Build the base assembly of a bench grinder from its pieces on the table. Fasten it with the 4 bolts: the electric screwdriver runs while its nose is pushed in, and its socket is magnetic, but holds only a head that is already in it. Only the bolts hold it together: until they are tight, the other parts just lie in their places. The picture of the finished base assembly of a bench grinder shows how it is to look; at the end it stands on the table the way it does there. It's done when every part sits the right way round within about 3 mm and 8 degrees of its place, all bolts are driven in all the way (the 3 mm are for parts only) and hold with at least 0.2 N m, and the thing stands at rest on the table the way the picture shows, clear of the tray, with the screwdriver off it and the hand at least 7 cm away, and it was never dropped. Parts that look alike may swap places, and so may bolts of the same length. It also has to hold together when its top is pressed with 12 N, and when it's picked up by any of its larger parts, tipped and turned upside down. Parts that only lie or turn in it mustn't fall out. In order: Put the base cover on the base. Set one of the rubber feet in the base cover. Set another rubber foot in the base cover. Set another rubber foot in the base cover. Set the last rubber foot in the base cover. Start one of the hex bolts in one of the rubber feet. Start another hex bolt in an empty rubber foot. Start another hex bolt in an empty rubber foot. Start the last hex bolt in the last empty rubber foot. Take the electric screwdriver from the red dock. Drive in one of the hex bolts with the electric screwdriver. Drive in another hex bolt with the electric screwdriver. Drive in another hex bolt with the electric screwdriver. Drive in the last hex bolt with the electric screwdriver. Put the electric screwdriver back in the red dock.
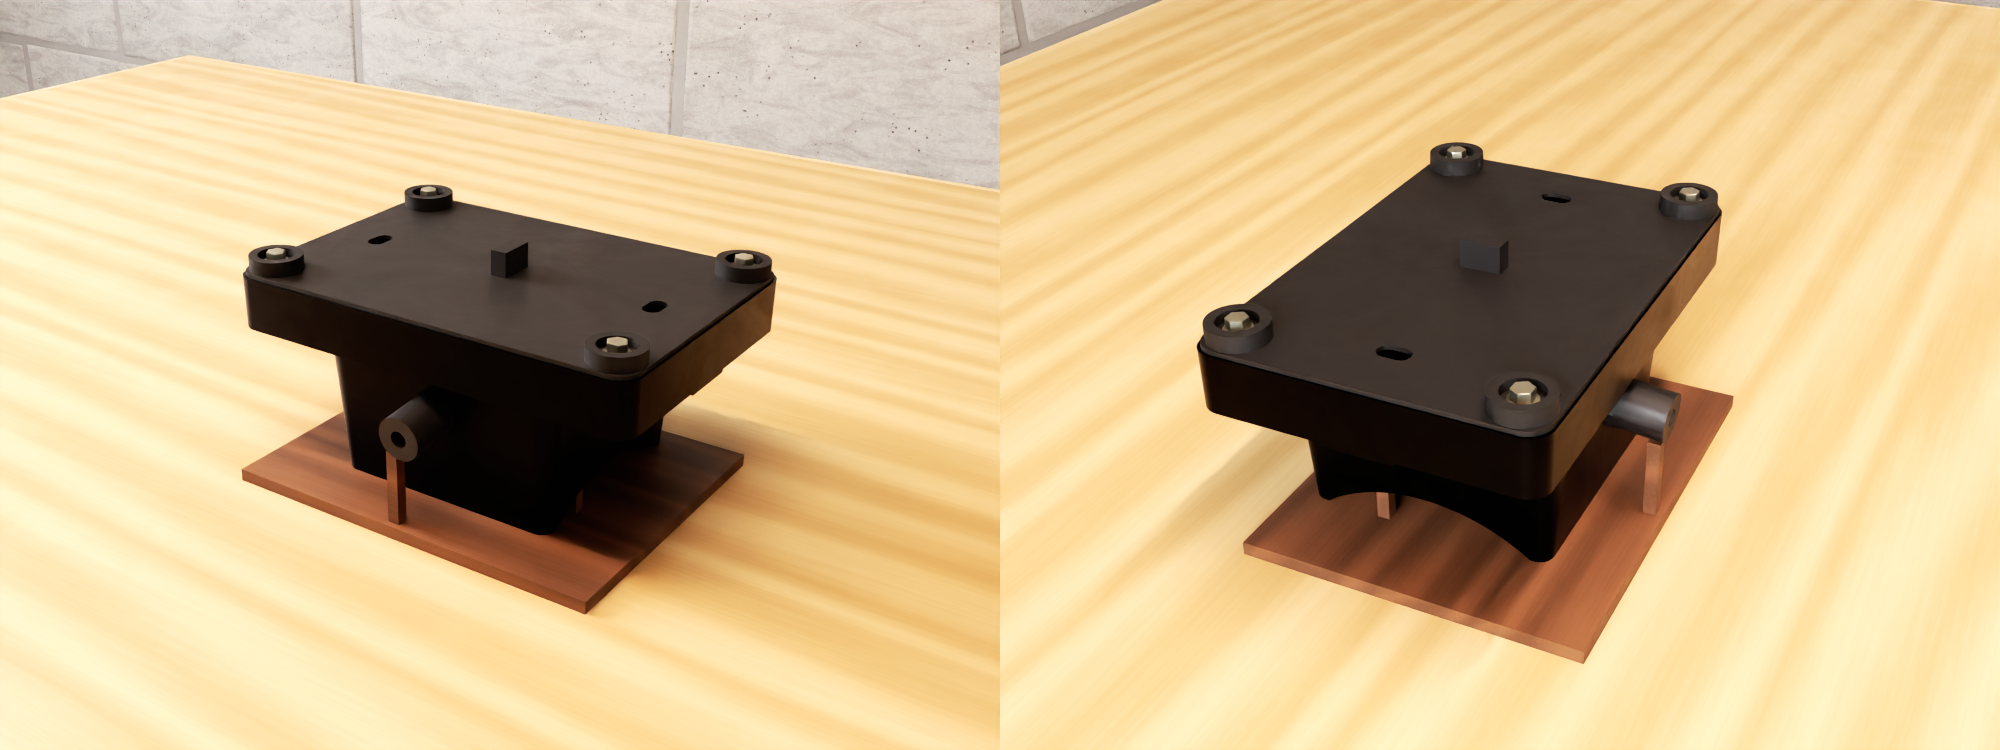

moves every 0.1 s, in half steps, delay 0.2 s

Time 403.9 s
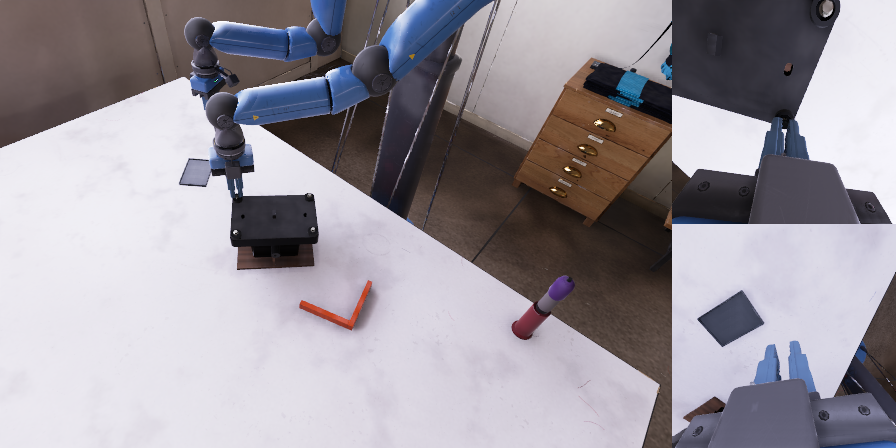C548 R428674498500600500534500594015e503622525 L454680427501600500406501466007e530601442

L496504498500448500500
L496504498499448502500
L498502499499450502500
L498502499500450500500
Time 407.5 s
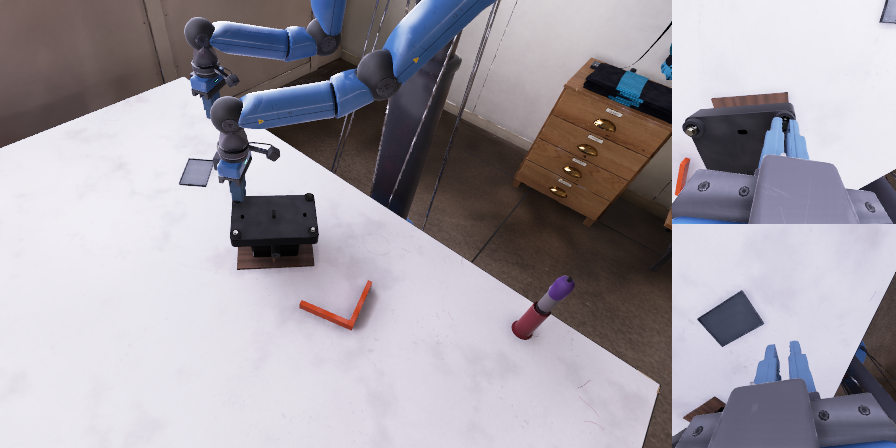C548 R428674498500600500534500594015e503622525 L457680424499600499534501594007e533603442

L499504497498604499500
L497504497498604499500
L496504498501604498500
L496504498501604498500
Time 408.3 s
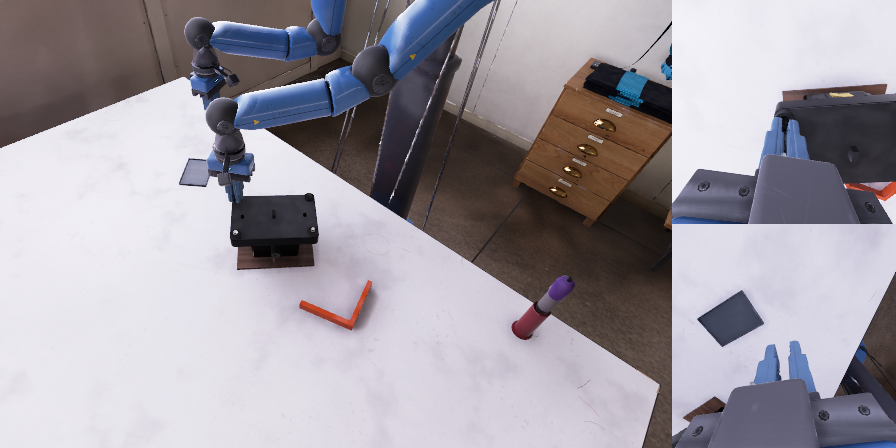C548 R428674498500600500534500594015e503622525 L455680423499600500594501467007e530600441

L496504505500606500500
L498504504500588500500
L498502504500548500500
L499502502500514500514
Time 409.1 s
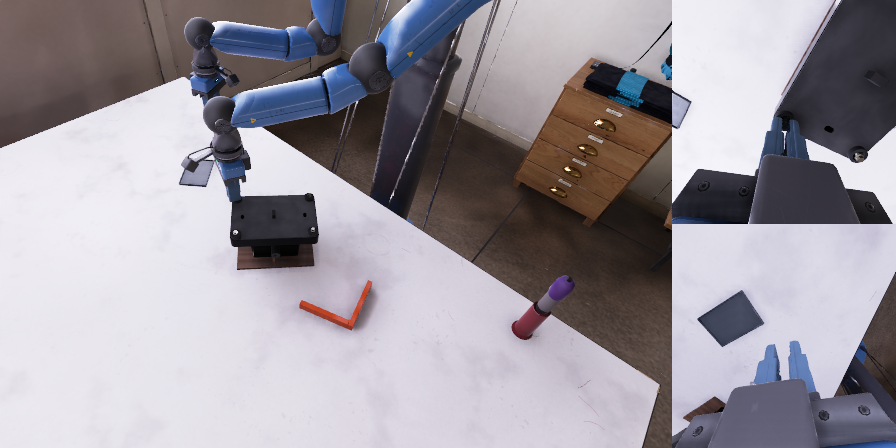C548 R428674498500600500534500594015e503622525 L453680424500600500542500409007e528599441

hold
L502500501500486500500
L503500499500448500500
L504500495500414500500
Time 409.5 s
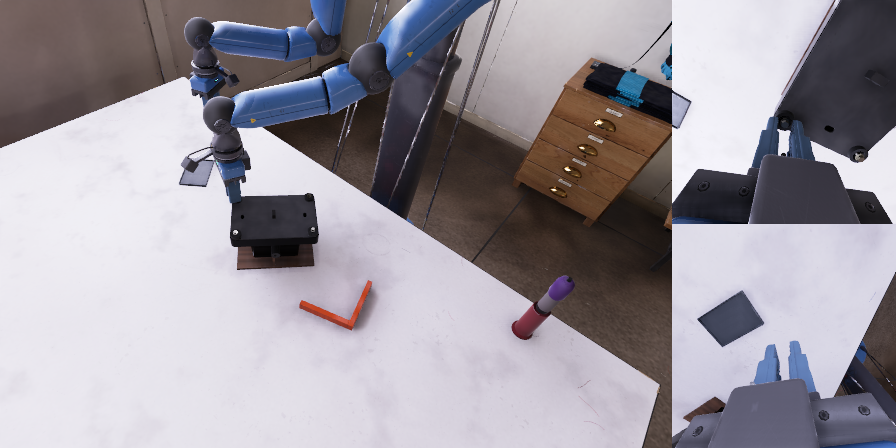C548 R428674498500600500534500594015e503622525 L453681424500600500546500411016e528599441

L506500496500404500500
L505498498500404500500
L505498498500402500500
L505500498500402500500
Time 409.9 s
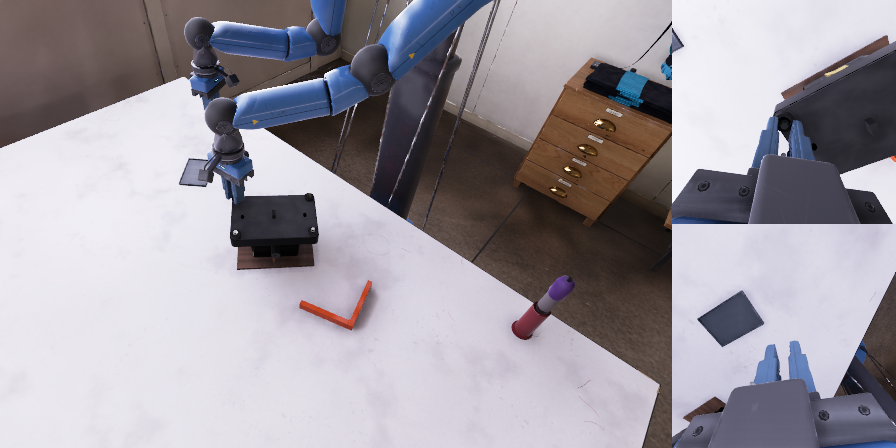C548 R428674498500600500534500594015e503622525 L455680423500600500592500461016e530600441

L506500501500402500500
L505498502500404500500
L505500502500404500500
L505500502500402500500
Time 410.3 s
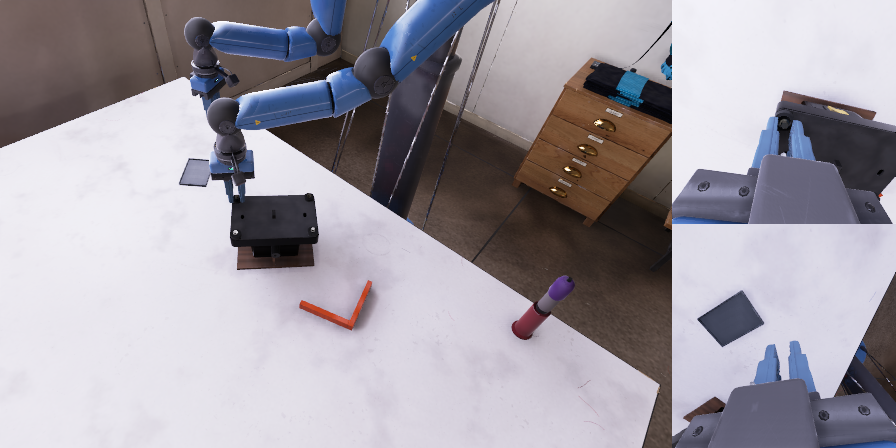C548 R428674498500600500534500594015e503622525 L456680423499600500594501534016e531602441

L505500504500402500500
L504500506500402500500
L504500506501402498500
L502498505500418500484
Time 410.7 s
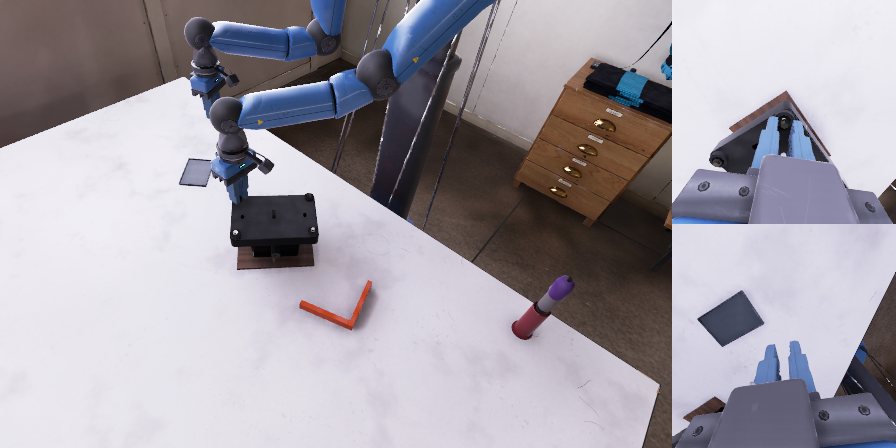C548 R428674498500600500534500594015e503622525 L457680424500600499545501589016e533603442

L501498503500456500500
hold
hold
hold
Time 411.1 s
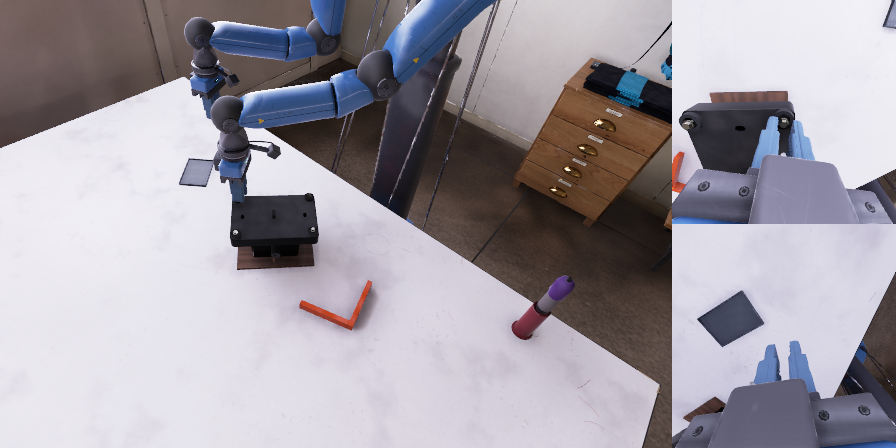C548 R428674498500600500534500594015e503622525 L457680425500600499509501600012e533603442

hold
L501500498500516500500
L500502496500554500500
L498504495500584500500
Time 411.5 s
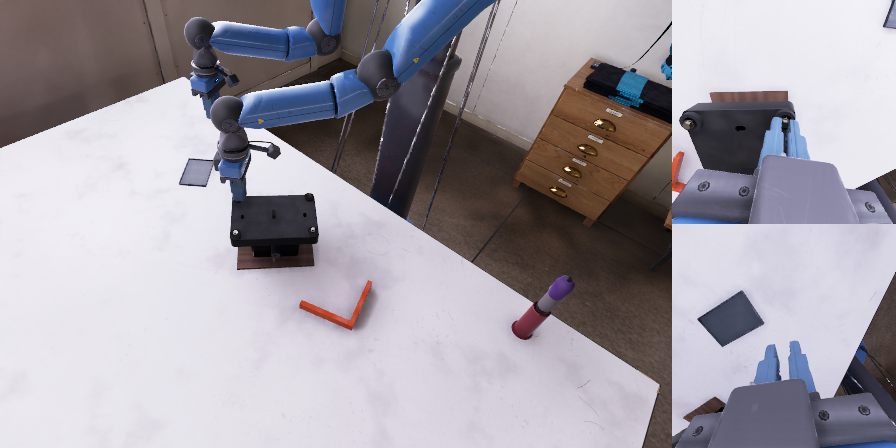C548 R428674498500600500534500594015e503622525 L457680425500600499514501599008e533603442

L498504495500596500500
L497504497500598500500
L495504498500598500500
L495504498500598500500
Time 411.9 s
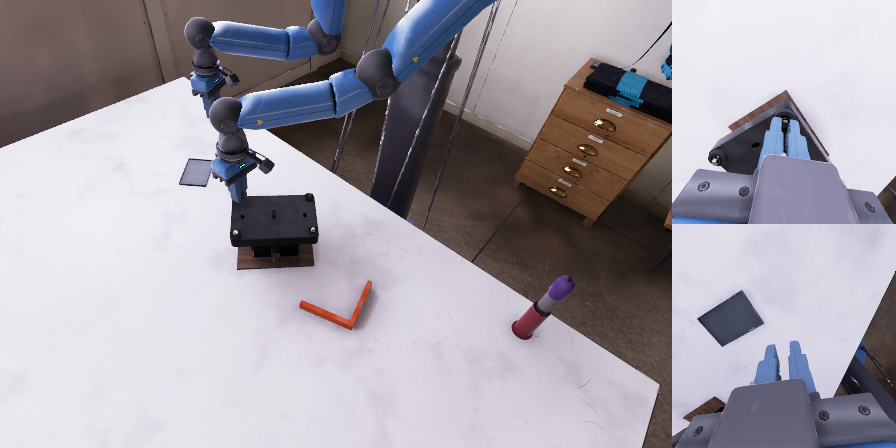C548 R428674498500600500534500594015e503622525 L457680423500600499574501567008e532602441

L495504498500598500500
L496504498500598500500
L496504500500596500500
L495504502500596500500
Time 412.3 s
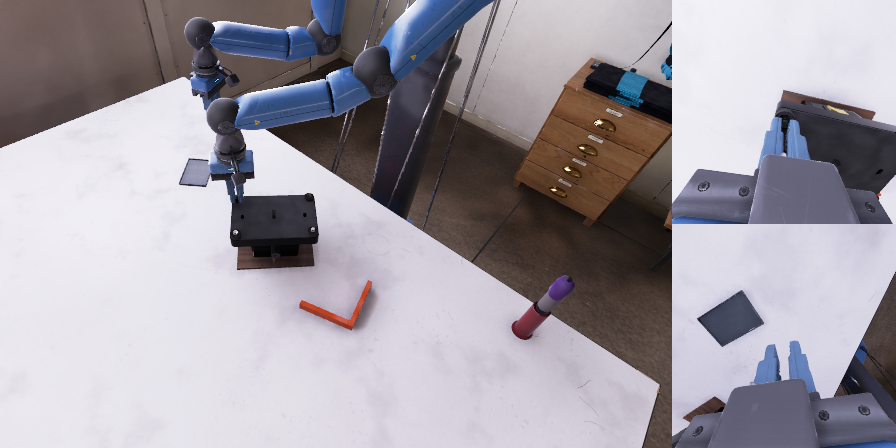C548 R428674498500600500534500594015e503622525 L455680423500600500600500499008e530600441

L496504505500598500500
L498504505500598500500
L497504507500598500500
L498502505500582500500
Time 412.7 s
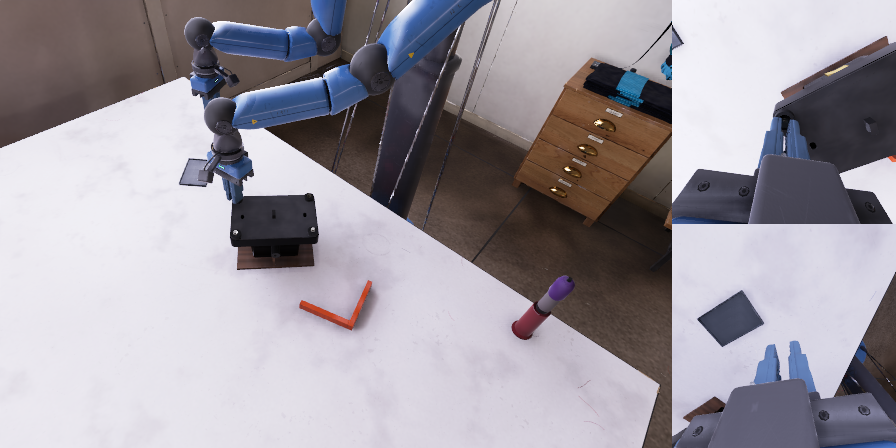C548 R428674498500600500534500594015e503622525 L454681423500600500573500431008e529599441

L501500503502544501500
L502498501
hold
L502496501
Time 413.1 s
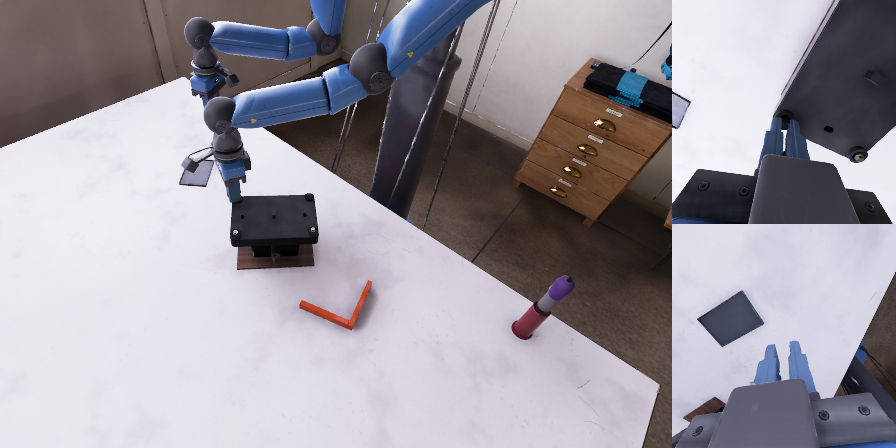C548 R428674498500600500534500594015e503622525 L453681424500600500542500409008e529599441

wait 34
L502496501500500500514
L502496501500500500510
hold
hold
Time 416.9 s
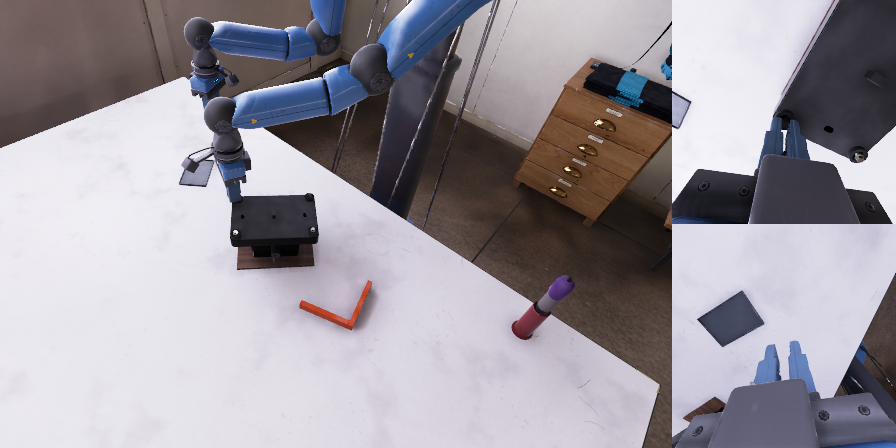C548 R428674498500600500534500594015e503622525 L453681424499600500542500409008e529600441

hold
hold
L498496499
L498486499
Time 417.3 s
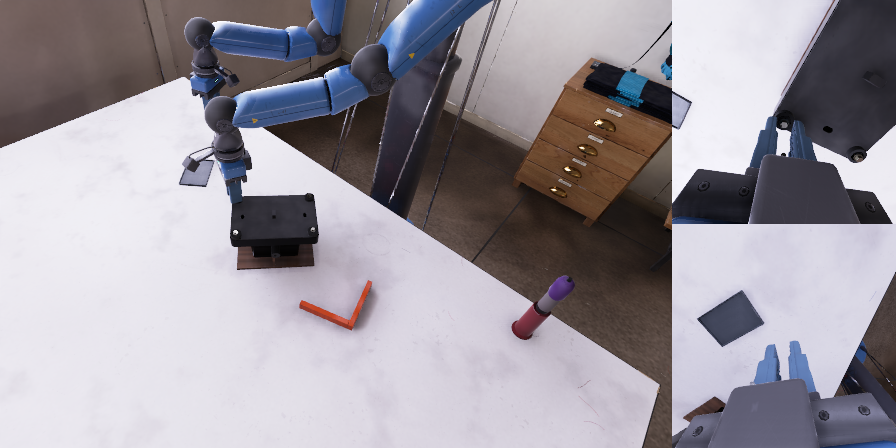C548 R428674498500600500534500594015e503622525 L454680424499600500542500409018e529600441

L503476493500496500500
L519472473500482500500
L531476450500466500500
L544488432501454498500
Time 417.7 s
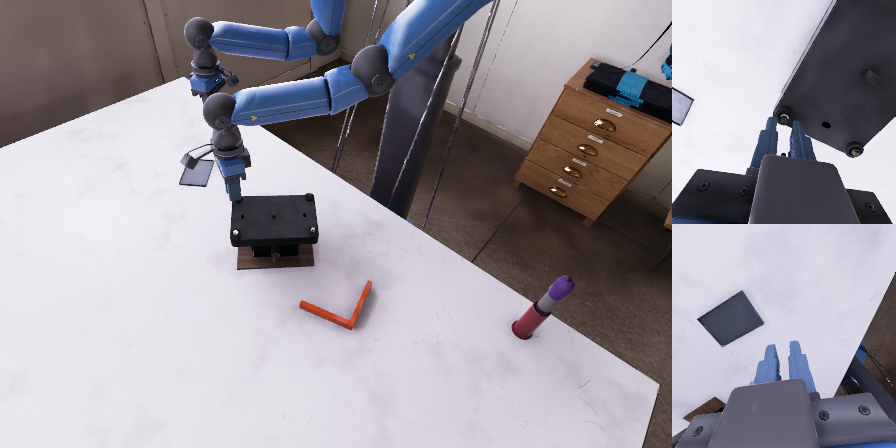C548 R428674498500600500534500594015e503622525 L454676422499600500545500411018e532602441

L554498423501446498500
L559504423500442500500
L561504427498442499500
L566502431498442499500
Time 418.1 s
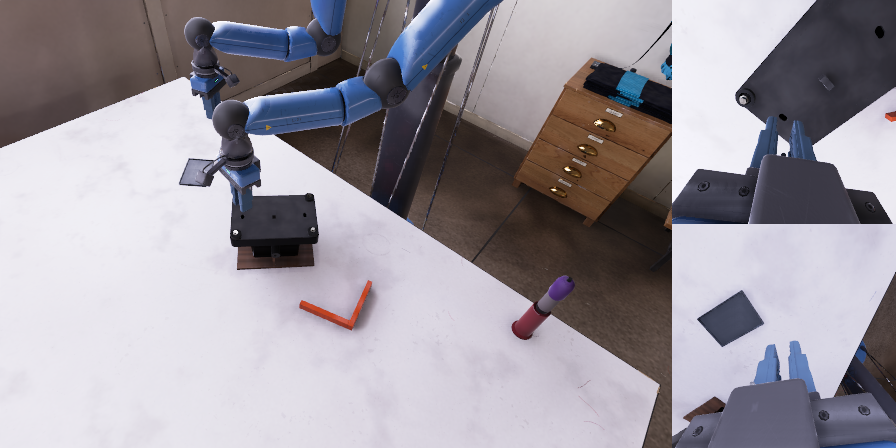C548 R428674498500600500534500594015e503622525 L463674409500600500570501429018e538605436

L569500434500442500500
L572498438500440500500
L572496442499442497500
L564498454499452497500
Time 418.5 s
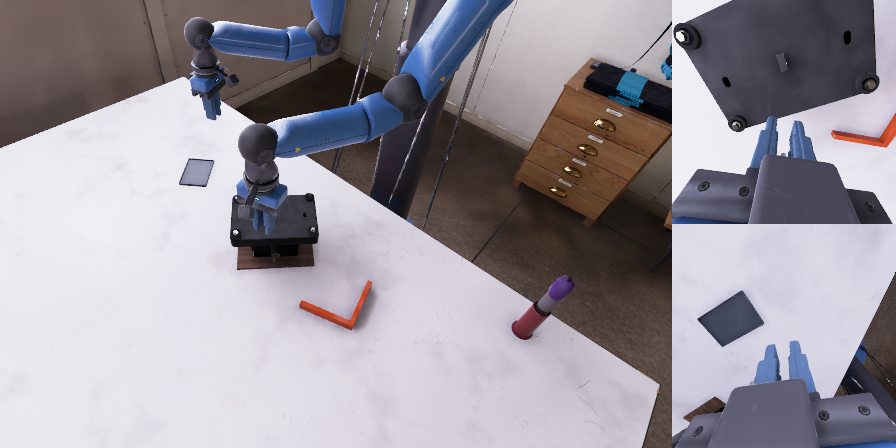C548 R428674498500600500534500594015e503622525 L480675392499600500596501472018e550611432

L552498466500460500500
L544498476500468500500
L532500482500476500500
L516500489498488499500
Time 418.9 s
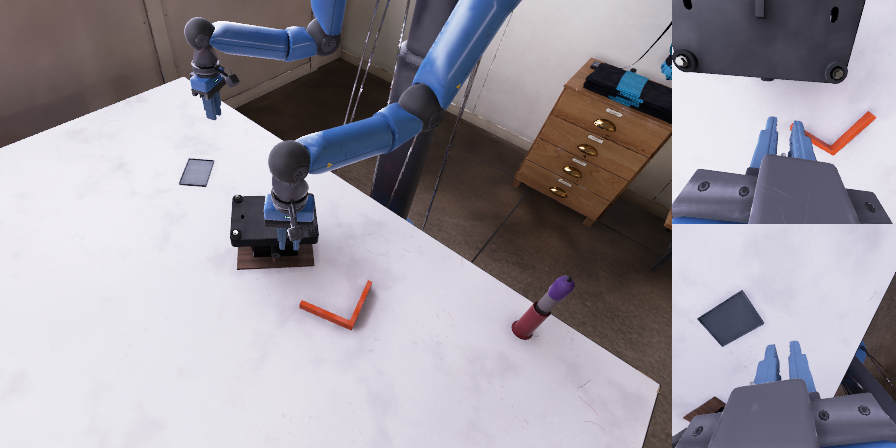C548 R428674498500600500534500594015e503622525 L492674383499600500600501505018e556613431

hold
hold
hold
hold
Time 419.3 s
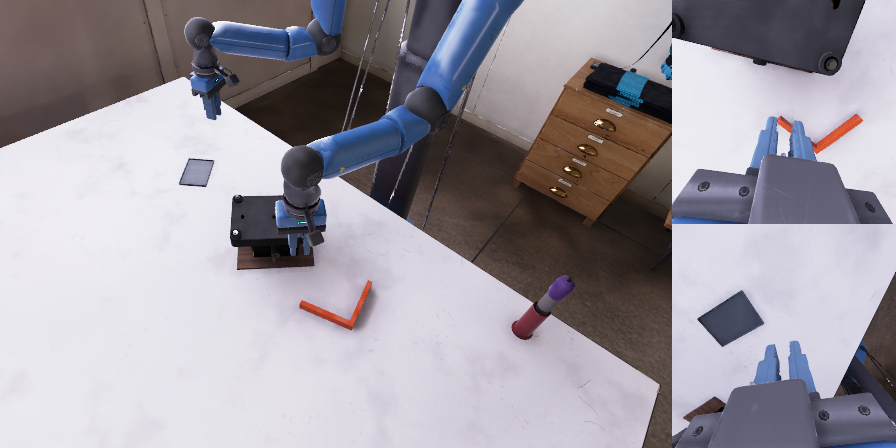C548 R428674498500600500534500594015e503622525 L496674381500600499599500516018e558614431

R500492500 L500492500
R500478500e500478500 L500478500e498478499
R500464500e502460501 L500464500e498460499
R502462501e502454501 L502460501e500454500
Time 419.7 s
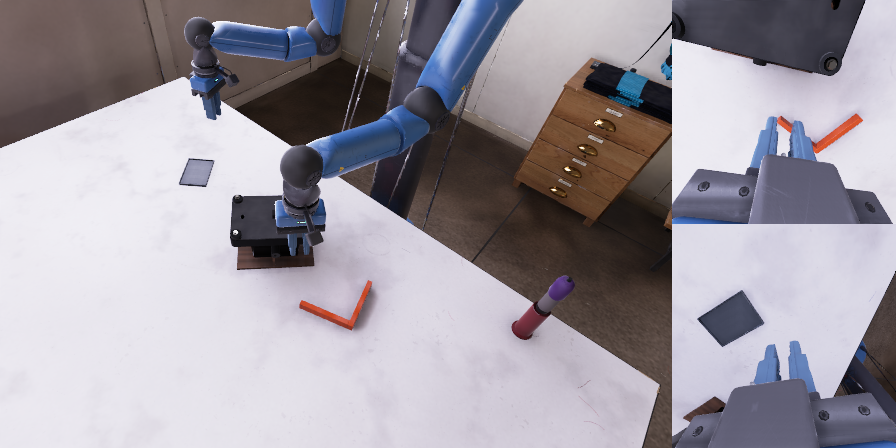C548 R428673498500600500534500594015e503621524 L496673381500600499599500516018e558613431

R502470501e502466501 L502468501e500466500
R500482500 L502482501
hold
hold
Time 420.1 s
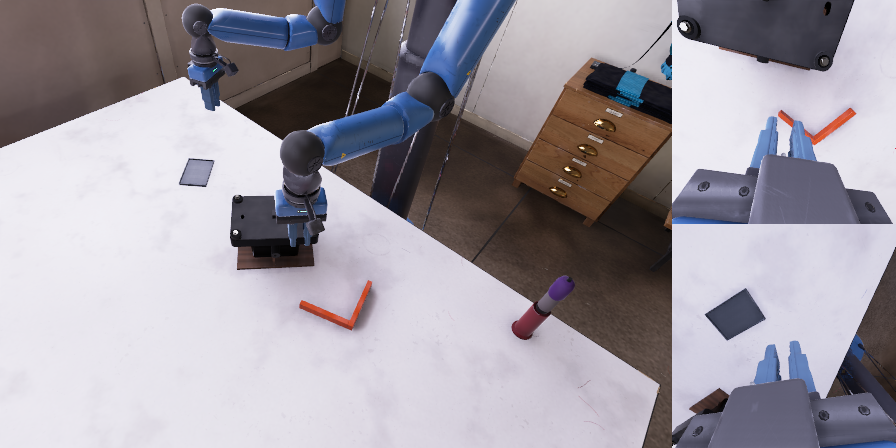C548 R428666498500600500534500594015e504614525 L496666381500600499599500516018e558606431

R500498500
hold
L500498500
hold
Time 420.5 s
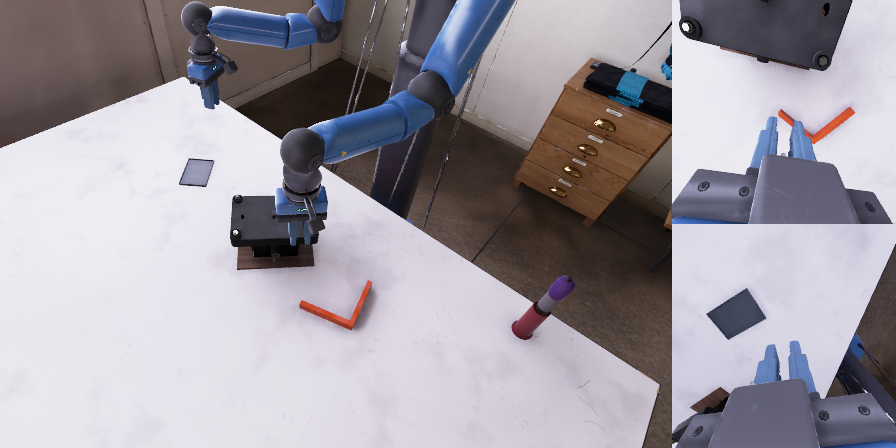C548 R428665498500600500534500594015e503614525 L496665381500600499599500516018e558606431

hold
hold
hold
hold
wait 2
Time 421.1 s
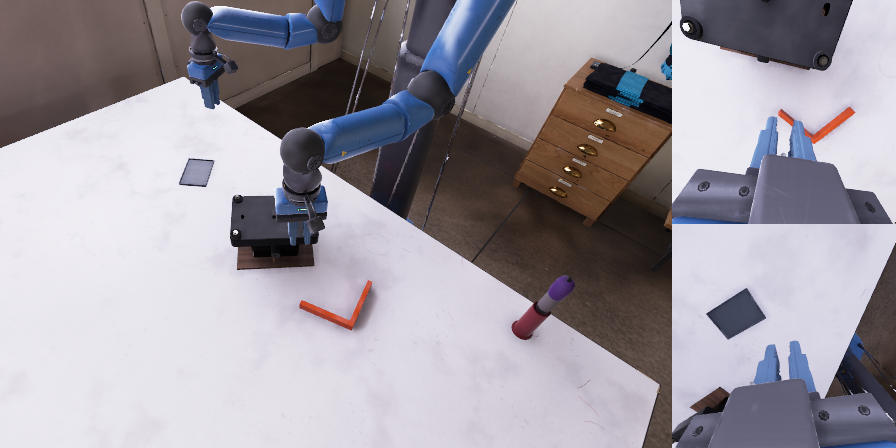C548 R428665498500600500534500594015e503614525 L496665381500600499599500516018e558606431

L504500500500496500540
L520504494500488500540
L539506487500478500540
L556508483499468502540
L570508481498460504540
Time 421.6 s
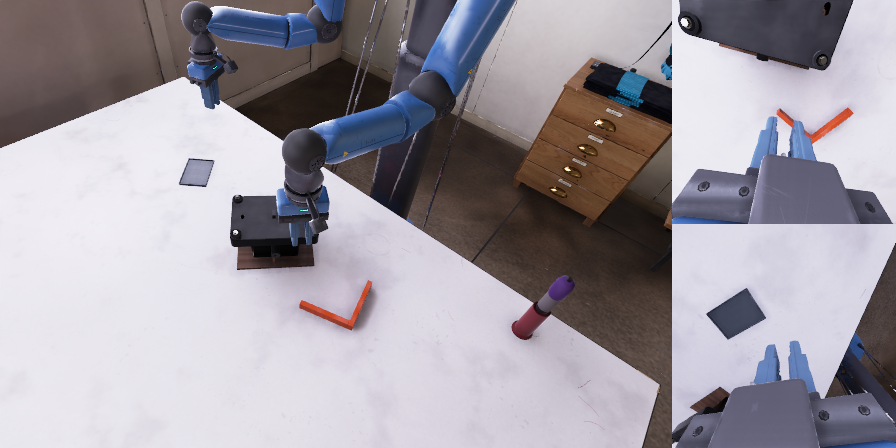C548 R428665498500600500534500594015e503614525 L499666380500600499598500522018e561607432

L587510482498450504540
L599506485498442504528
L602502493499438502500
L603500500497438501500
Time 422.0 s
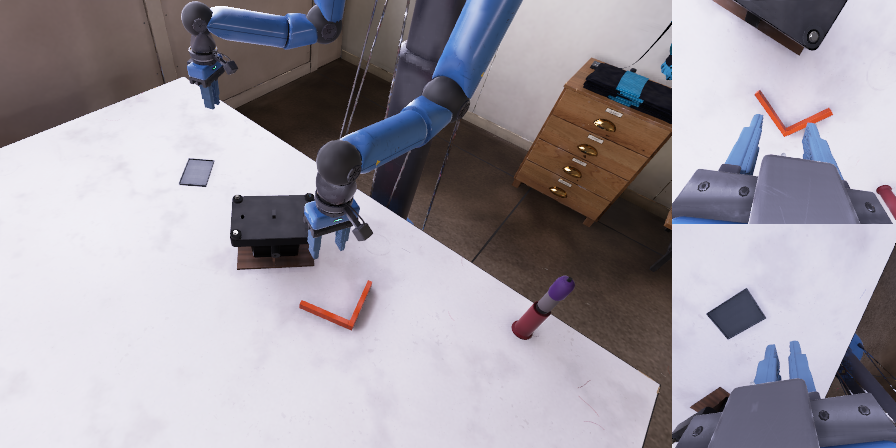C548 R428665498500600500534500594015e503614525 L513667376498600498587503549057e569610435

L602498506497438503500
L602496513498436504500
L604490518498434504500
L602486522497430503500
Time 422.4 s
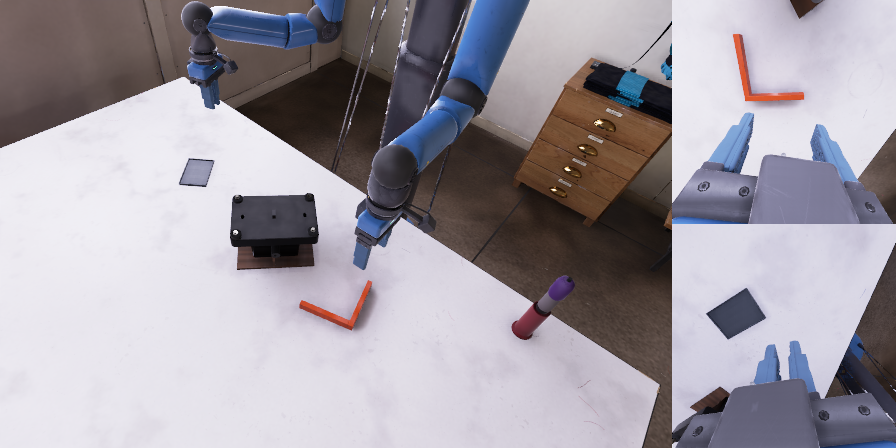C548 R428665498500600500534500594015e503614525 L539667376496600495550506587070e584613449

L602484522497424503500
L600482516498418504500
L599480505498410505500
L600478492495404506500
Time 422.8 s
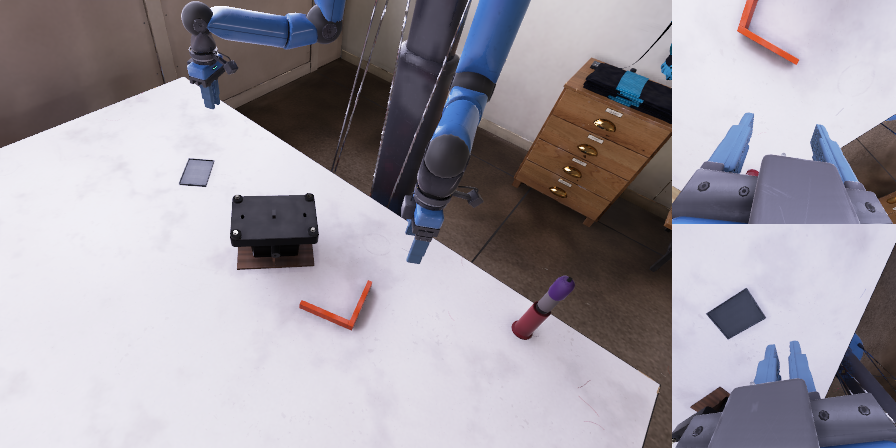C548 R428665498500600500534500594015e503614525 L562664381497600491495509599070e590613462

L598480476495402506500
L599484465495402506500
L599484459495406506500
L603486461495408506500
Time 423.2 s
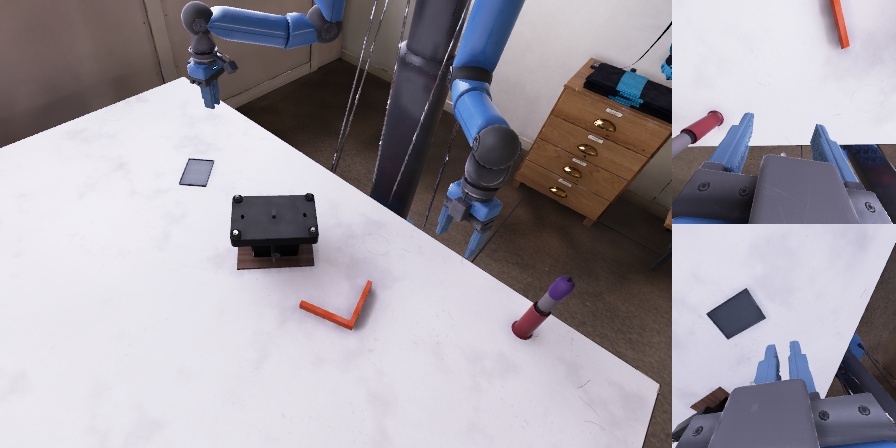C548 R428665498500600500534500594015e503614525 L583660379499599486429509570070e588613465

L605486466495412506500
L606488473493416506500
L599486481493424506500
L583486487493436506500
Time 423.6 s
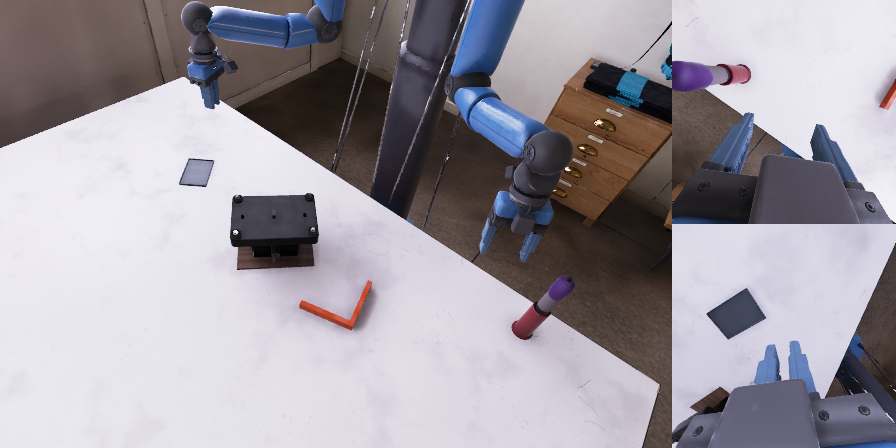C548 R428665498500600500534500594015e503614525 L606657371504598483400505508070e587614457

L561488492495452502500
L541492496497468501500
L521496498
L505498498498496499500
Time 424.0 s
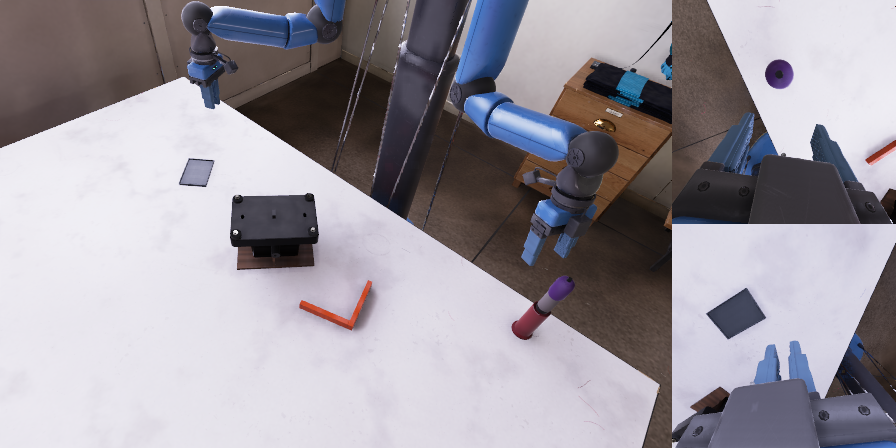C548 R428665498500600500534500594015e503614525 L622654369508598481407501464070e589614452

hold
L500500500
hold
hold
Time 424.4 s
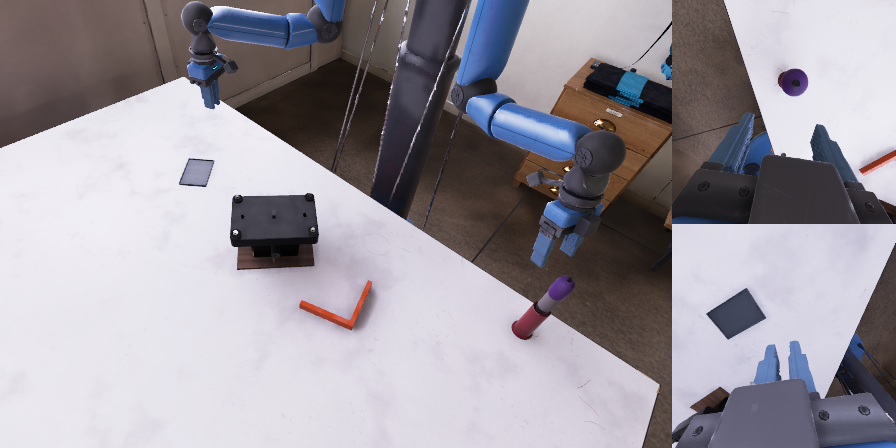C548 R428665498500600500534500594015e503614525 L624654369509598481408500460070e589614452

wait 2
L501502498
L503506493
L505514485
L510526472
L514536460
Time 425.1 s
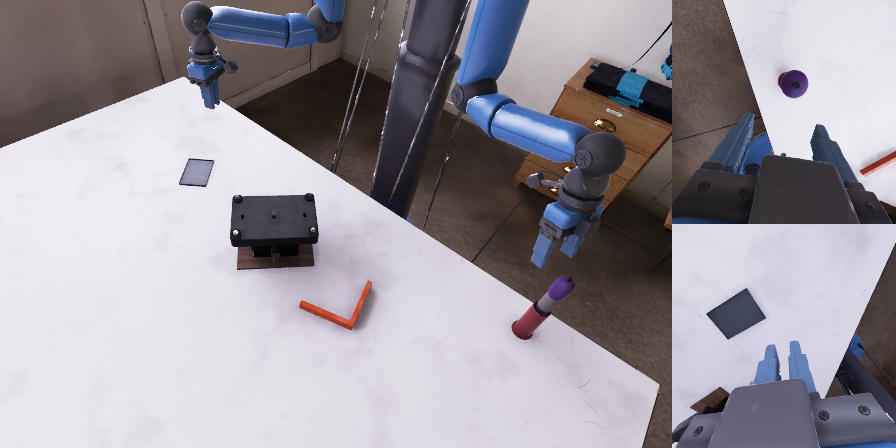C548 R428665498500600500534500594015e503614525 L624655368509598481408500461070e589614452

L513540456
L514542460
L511540470500502500500
L509534480
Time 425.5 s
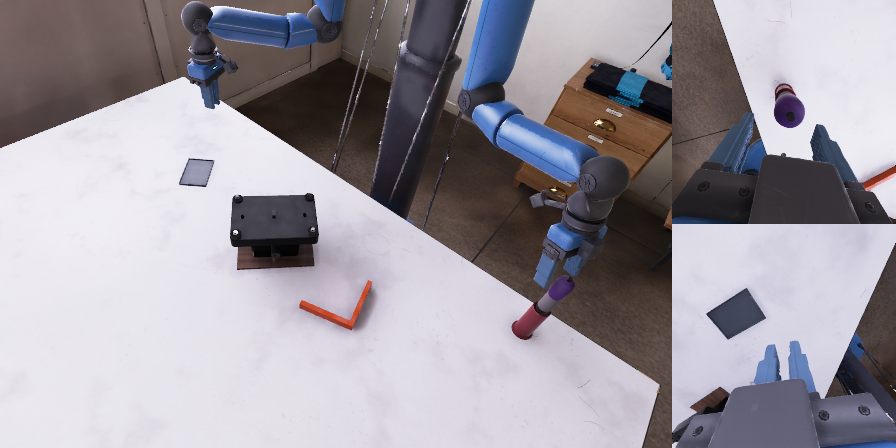C548 R428665498500600500534500594015e503614525 L627662360509598481408500461070e592613445

L504526486
L501518492
L500508496
hold
